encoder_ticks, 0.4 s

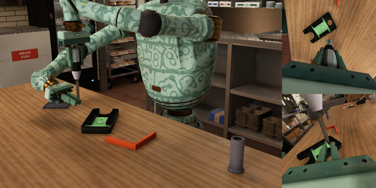R joints 78 19 -82 49 -55 85 -125, 576 -10 858, -25 93 -28, 97 26 0, 13. L joints 109 4 -80 64 137 -128 16, 572 4 1015, 0 -1 -100, 100 1 0, 33. Torso joints 242. Base. Camera 1209 1150 1266, -61 -74 -28, -76 64 -2
2935,2269,1116,2608,1424,3014,626,13,3284,2094,1140,2772,3608,594,2232,33,242,0,0,2048

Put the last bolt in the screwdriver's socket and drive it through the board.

2935,2270,1116,2609,1424,3013,626,13,3304,2088,1139,2756,3631,580,2234,23,242,0,0,2048
